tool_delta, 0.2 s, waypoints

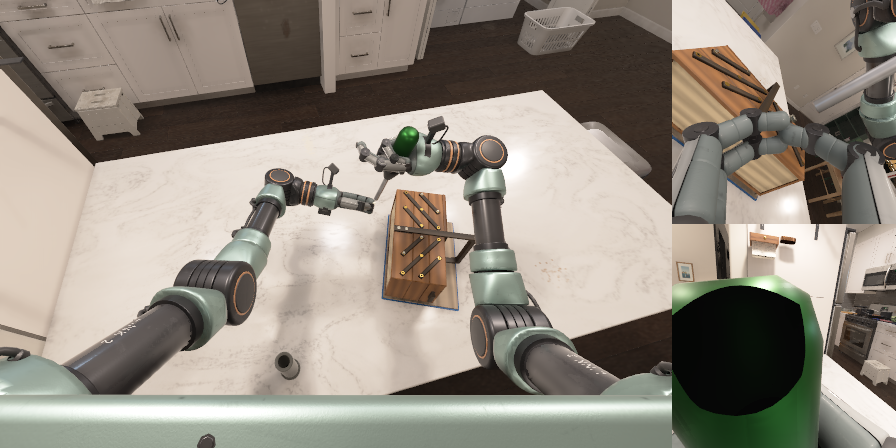R 44 369 412, -99 -13 -1, 0 -12 99, 0, tips 0 6 136, 12 -31 59, -12 -31 61. L 93 571 431, 98 16 -13, 3 -73 -68, 0, tips 0 5 129, 12 -4 130, -12 -4 130. Base. Head 0 56. Camera 785, 0 83 56, 100 0 0

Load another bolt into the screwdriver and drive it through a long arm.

R497497501503498499500t500508497i498542461m502542459 L500502500t500496498i500503499m500502499 B500500500 E500500
